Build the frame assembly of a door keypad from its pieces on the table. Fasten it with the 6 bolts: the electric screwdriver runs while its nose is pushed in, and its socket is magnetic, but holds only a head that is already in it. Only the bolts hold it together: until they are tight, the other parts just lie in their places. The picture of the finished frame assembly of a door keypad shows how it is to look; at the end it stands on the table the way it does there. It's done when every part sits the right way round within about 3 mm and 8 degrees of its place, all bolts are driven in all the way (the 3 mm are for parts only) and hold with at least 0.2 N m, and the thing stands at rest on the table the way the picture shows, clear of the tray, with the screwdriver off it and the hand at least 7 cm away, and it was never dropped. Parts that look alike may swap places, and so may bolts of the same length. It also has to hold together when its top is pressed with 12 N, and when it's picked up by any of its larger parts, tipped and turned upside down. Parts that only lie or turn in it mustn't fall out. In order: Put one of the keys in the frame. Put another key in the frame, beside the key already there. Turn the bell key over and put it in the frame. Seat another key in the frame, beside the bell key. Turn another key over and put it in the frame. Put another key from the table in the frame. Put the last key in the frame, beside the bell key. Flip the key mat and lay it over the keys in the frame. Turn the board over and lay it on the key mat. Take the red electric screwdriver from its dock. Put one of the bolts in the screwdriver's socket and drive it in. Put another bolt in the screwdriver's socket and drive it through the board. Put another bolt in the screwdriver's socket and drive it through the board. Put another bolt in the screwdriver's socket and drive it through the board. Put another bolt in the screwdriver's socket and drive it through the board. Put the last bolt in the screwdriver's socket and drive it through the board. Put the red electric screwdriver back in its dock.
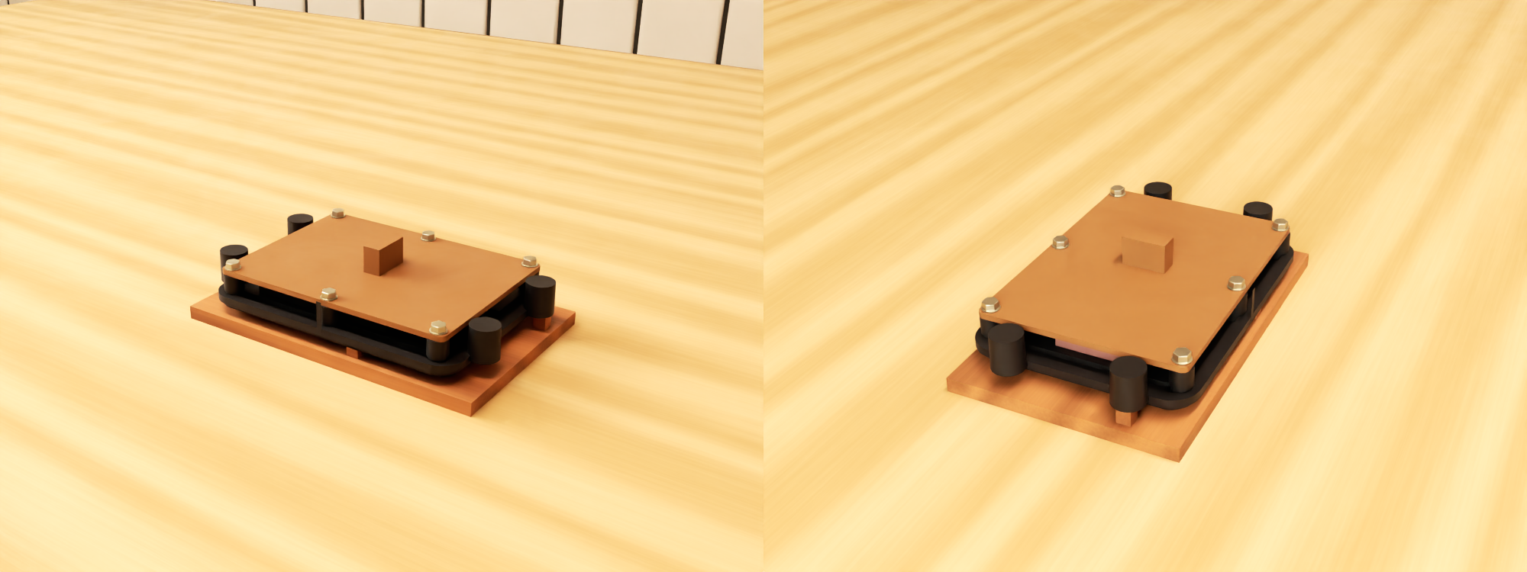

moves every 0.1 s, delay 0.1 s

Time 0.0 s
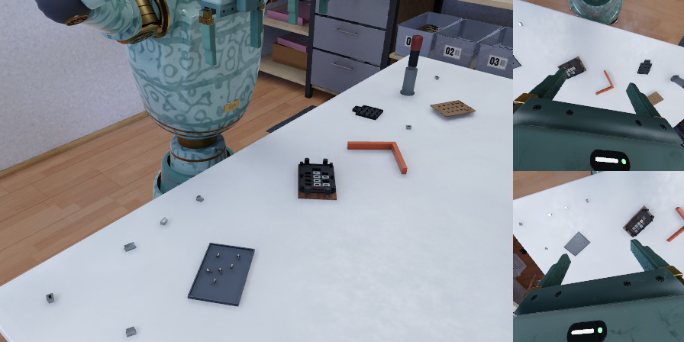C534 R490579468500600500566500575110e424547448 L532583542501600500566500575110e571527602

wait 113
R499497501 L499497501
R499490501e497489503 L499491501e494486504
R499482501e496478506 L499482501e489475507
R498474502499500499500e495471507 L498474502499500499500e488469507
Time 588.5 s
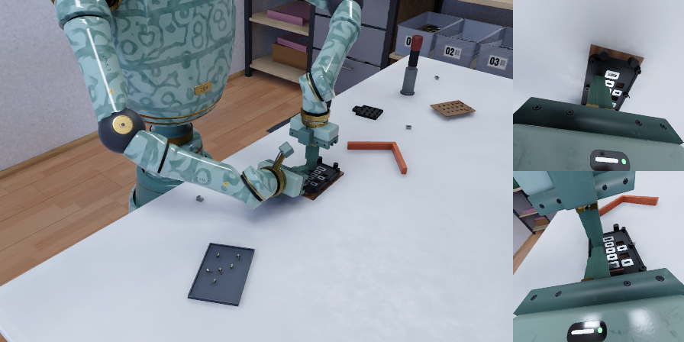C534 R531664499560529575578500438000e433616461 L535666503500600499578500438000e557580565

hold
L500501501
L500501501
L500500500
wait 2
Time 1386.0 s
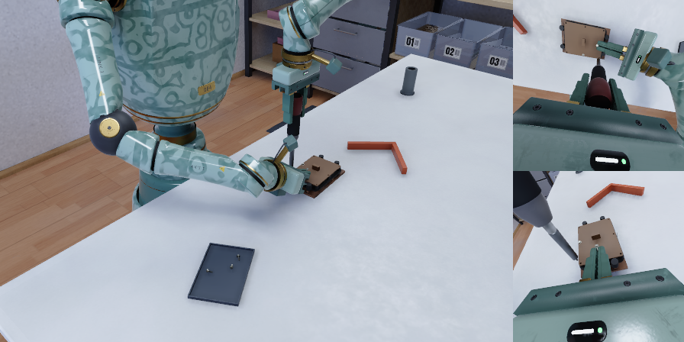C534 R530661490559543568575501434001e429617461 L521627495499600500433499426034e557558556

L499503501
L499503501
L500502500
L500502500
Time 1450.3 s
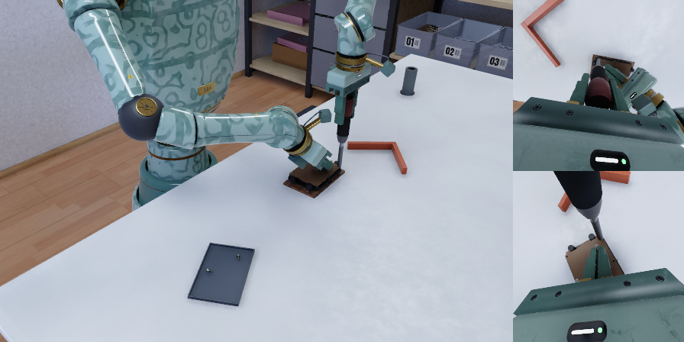C534 R545662500559571539555500417001e446607458 L552631503500600500433500425034e566560572

R500501500500500500500 L499482500
R498499499 L500475500
R496497497 L500474500
R491491494 L500472499
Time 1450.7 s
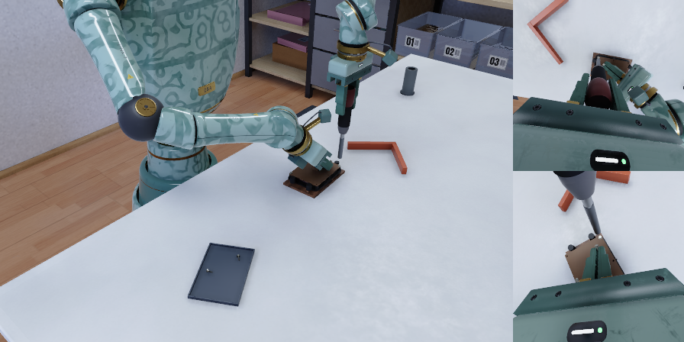C534 R545662500559570539555500417001e445607458 L552624503499600500433500425034e566556573

R486485491501499499500 L500471499
R478482487504497496500 L499471500
R470482483507495493500 L499472500
R462484481510493489500 L496474499
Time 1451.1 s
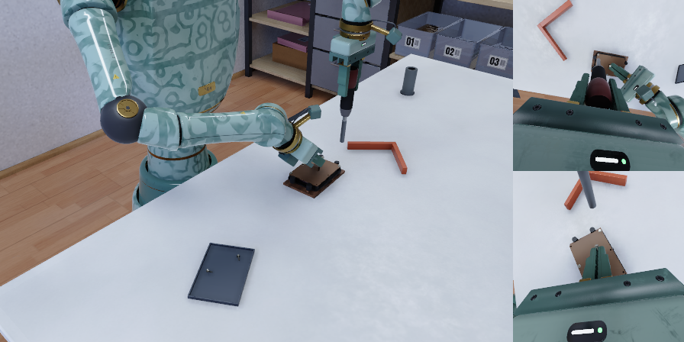C534 R539657496560568541556501417001e438605453 L552614503499600500433499425034e566550573

R456487480513491486500 L492478497
R453489479515490484500 L484484495
R453489480515490483500 L477489491
R458489484514491483500 L470495489
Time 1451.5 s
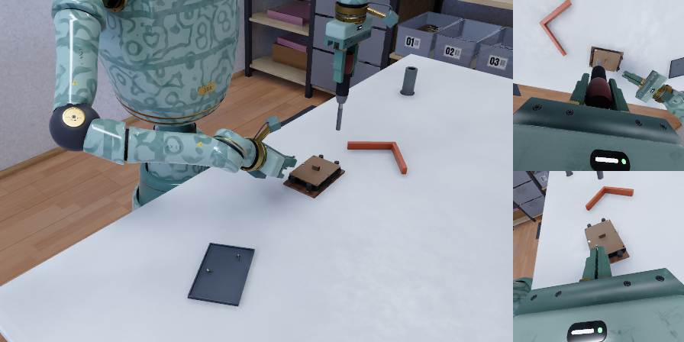C534 R519650486565545561567503426001e416607448 L547604501499600500433500425034e564545572

R465490488513493485500 L465498488
R476491495510495489500 L462499487e490505478
R487493500507497492500 L461498485
R497495504 L462498485
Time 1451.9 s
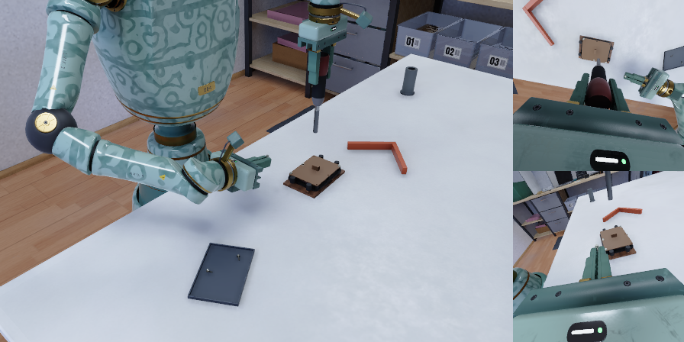C534 R506646482565522572574500433001e403610452 L532604495499600500433500425034e561545564

R502498505501499499500 L462499485
R503499504 L463499486
L465500487
L471502490
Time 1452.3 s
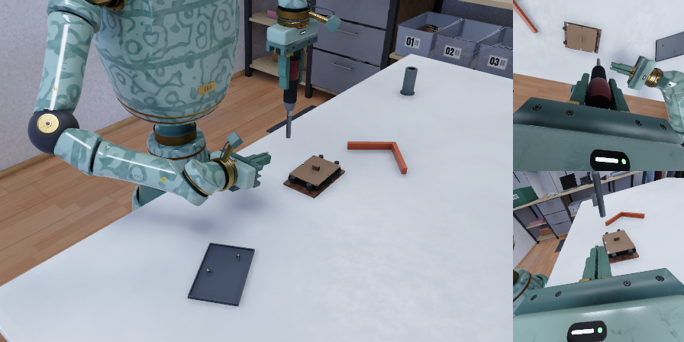C534 R506646484565520574575500434001e403611453 L516604489499600501433500425034e554545553

L478503493
L487503496
L494503498
L498502499
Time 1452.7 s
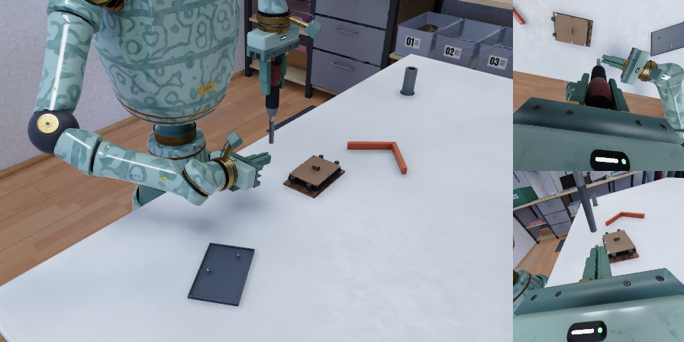C534 R506646484565520573575500434001e403611453 L508605486499600500433500425034e549547546

hold
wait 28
R500498501
hold
R501497502
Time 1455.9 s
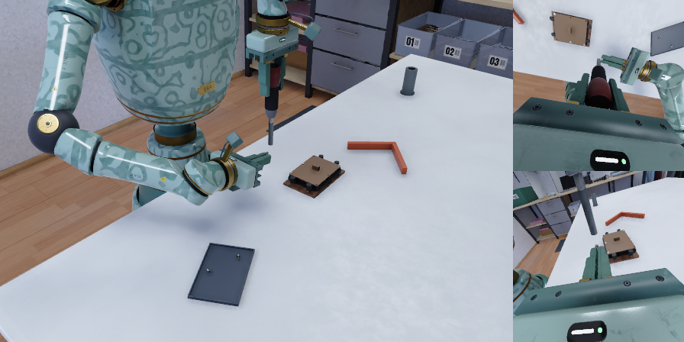C534 R506645484565520574575500434001e403611453 L508606485499600500433500425034e548547546

R502495503
R503494504
R503494504
R503494504
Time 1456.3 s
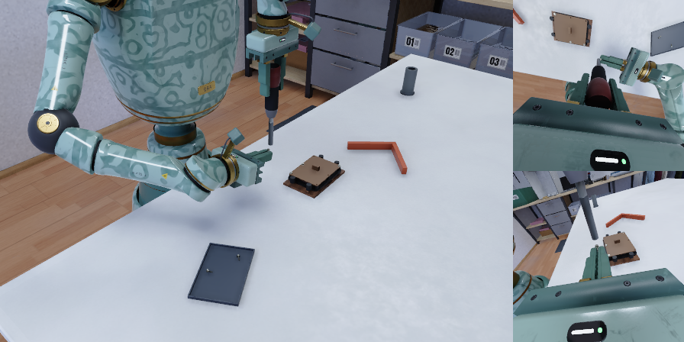C534 R507644485565520573575500434001e403611453 L508606485499600500433500425034e548547546

R502494502
R501496501
R500497500
hold
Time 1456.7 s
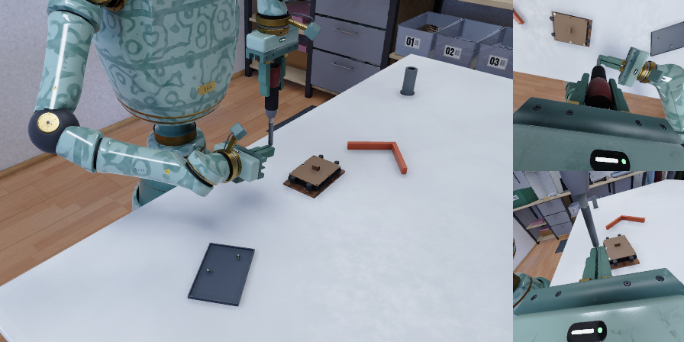C534 R508642486565520573575500434001e404611452 L508606485499600500433500425034e548547546

hold
hold
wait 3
L499500501500507500500
L499501501500516500500
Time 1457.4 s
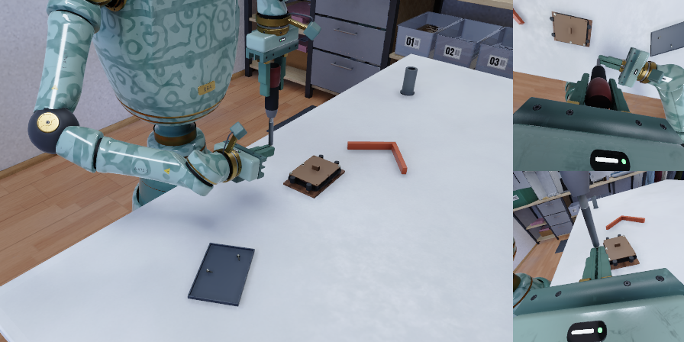C534 R508641485565520573575500434001e404610452 L508606485499600500433500426034e548547546

L499500501500522500500
L500500501500523501500
L500500501500523501500
L499500501500523500500
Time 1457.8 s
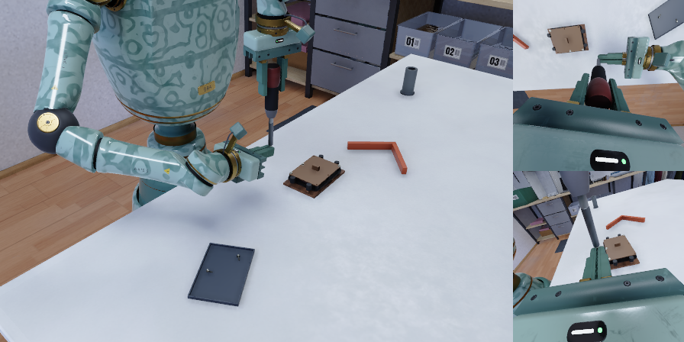C534 R508642486565520573575500434001e404610452 L508606486499600500415500447034e548546546

L498500501500524500500
L498500501501524500500
L499500501501523501500
L499500501500523501500
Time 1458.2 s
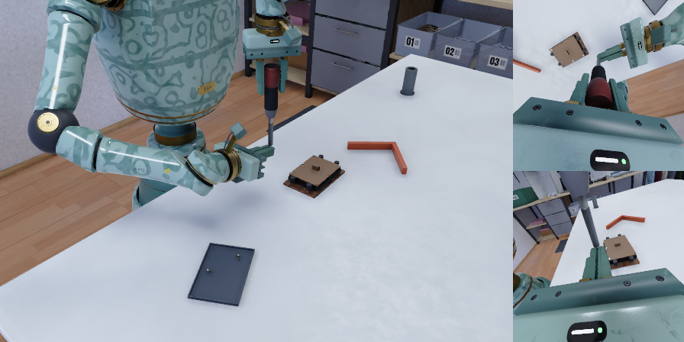C534 R508642486565520574575500434001e404610452 L508606486500600500402500480034e548544546

L499500501500523501500
L499500501501523501500
L499500501501523501500
L499500501500523501500
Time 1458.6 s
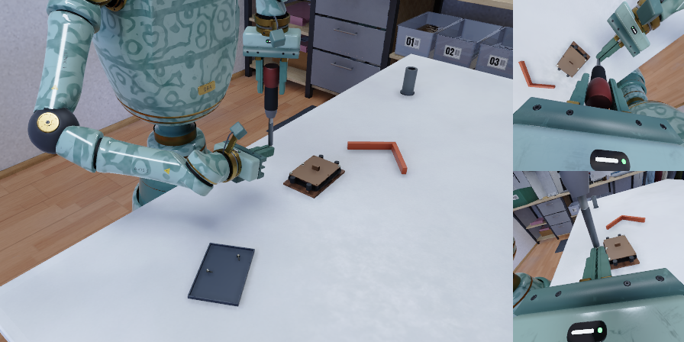C534 R508642486565520574575500434001e404610452 L508606486500600501402500518034e547542546

L499500501500523501500
L499500501501523501500
L499500501501523501500
L499500501501523501500
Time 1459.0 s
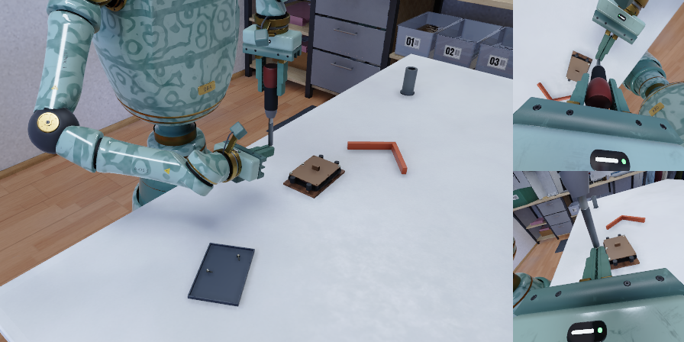C534 R508642486565520574575500434001e404610452 L508606486500600500412500547034e547541546

L499500501501523501500
L499500501501523501500
L499500501500517501500
hold
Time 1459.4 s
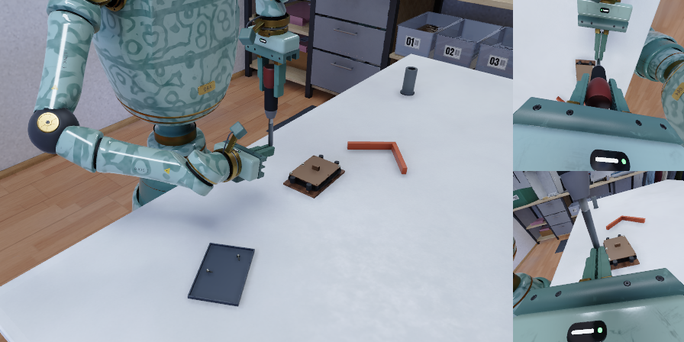C534 R508641486565520574575500434001e404610452 L508606486501600500436500576034e546540546

hold
hold
L499499501
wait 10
R500500501500500500514
R500500501500500500508
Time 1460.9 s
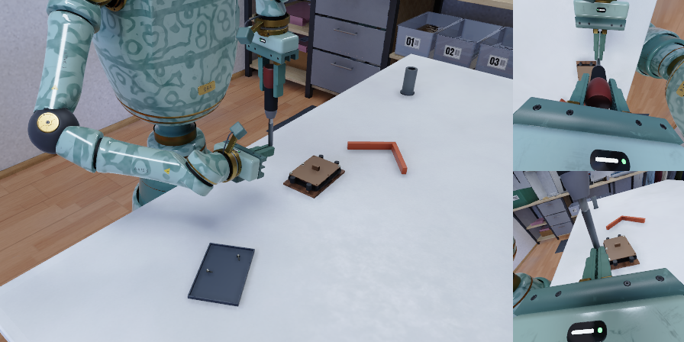C534 R508641486565520574575500434001e404610452 L508606486501600500438500578034e547540546

hold
hold
hold
R497500498
R495500496
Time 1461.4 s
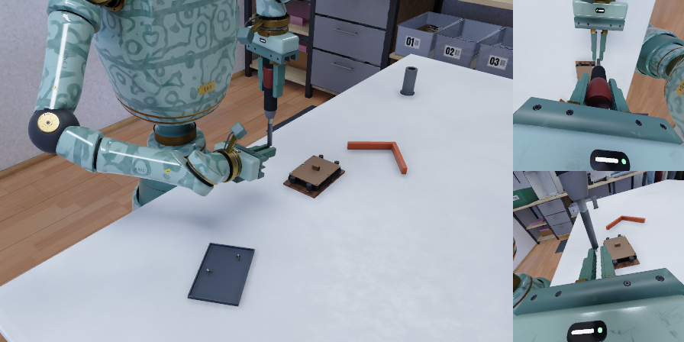C534 R508642486565520574575500434009e404611452 L508606486500600501438499578034e547540546

R492501490497500500500
R489502484493499501500
R487504476486497502500 L501499500500498500500
R488507470479496502500 L503500500500494500500
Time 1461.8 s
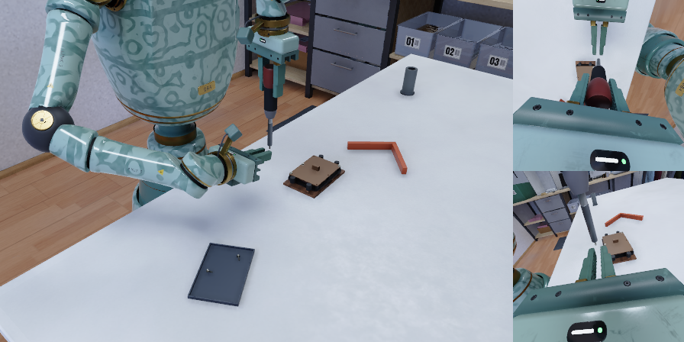C534 R506642482565522573575498434009e401608450 L508606486500600501438499578034e547540546

R490509466473494503500 L507502500500486500500
R491509463469491505500 L512504500500479500500
R492509462468489507500 L516506499500473500500
R492510463468488508500 L518508499500468500500
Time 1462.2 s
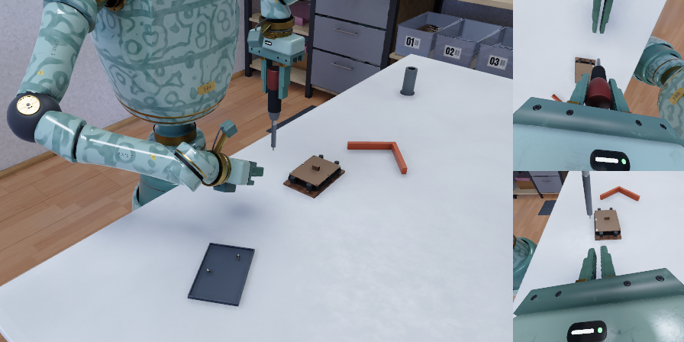C534 R501645469558547566580481443009e401598443 L510607486500600501427499568034e548541547

R492510464469486508500 L518508499500466500500e508513505
R493510464470484509500 L518507499500466499500
R493510464471483511500 L519507498500466500500
R492509464472482513500 L520507498500465500500
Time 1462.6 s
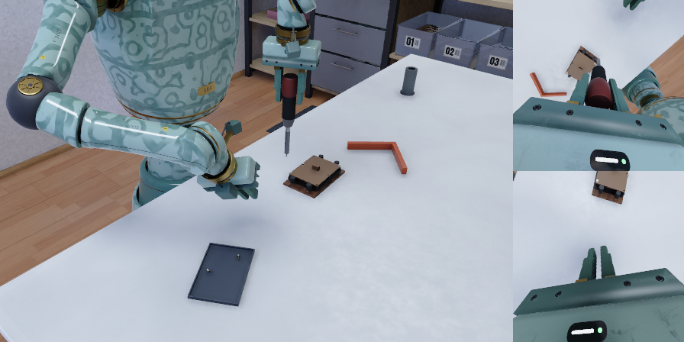C534 R497650452537582543593470476009e407588437 L519612485499600501402499521034e551546549

R491510465474482514500 L519507499500465500500
R492512464477482514500 L519507499500465499500
R493515466481484513500 L519507499500466500500
R493517469486488511500 L519507498500466500500
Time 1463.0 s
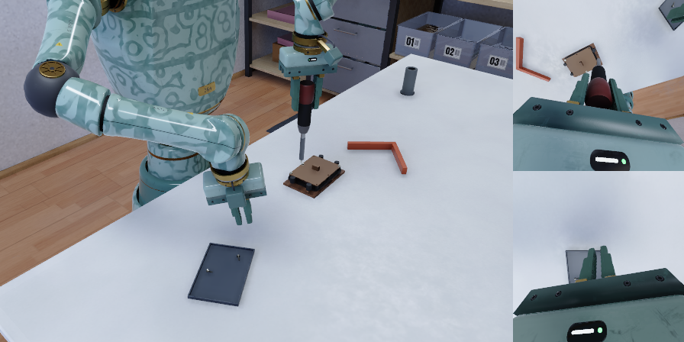C534 R494655436512598515598486510009e418581435 L527615484499600500405499470034e553550551

R494519477491492507500 L516509498500470500500
R496520484495496504500 L512512498500475499500
R498517491 L508513499500483499500
R500511498 L504514500500491500500
